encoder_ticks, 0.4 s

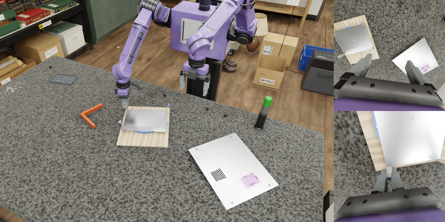R joints 124 -13 -8 84 33 -49 70, 566 -217 57, 0 -1 -100, 92 40 0, 16. L joints 147 -2 13 81 17 -78 37, 559 149 273, 0 0 -100, 0 100 0, 94. Torso joints 705. Base. Camera 1428 426 919, -69 -32 -65, -43 90 1
3459,1903,1957,3000,2426,1487,2849,16,3726,2020,2199,2974,2238,1155,2468,94,705,0,0,2048

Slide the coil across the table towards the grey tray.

3486,1933,1951,3062,2415,1527,2796,0,3727,2019,2199,2975,2238,1155,2469,94,705,0,0,2048
